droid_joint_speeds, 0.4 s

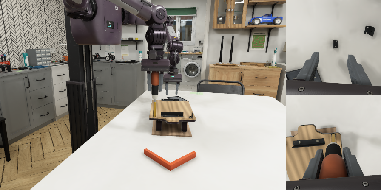R joints 106 46 -125 98 -65 7 32, 491 -259 212, 0 0 -100, -95 -31 0, 34. L joints 84 37 -118 96 -58 -8 -100, 442 181 91, 0 0 -100, -92 -39 0, 50. Torso joints 823. Base. Camera 778 -1045 395, -39 89 -25, 92 40 1

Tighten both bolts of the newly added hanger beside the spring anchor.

[-0.06, -0.02, -0.01, -0.04, 0.04, -0.02, -0.01, 1.00, 0.00, -0.01, 0.00, -0.01, 0.00, 0.01, 0.00, 0.55, 0.000, 0.000, 0.000, 0.000]
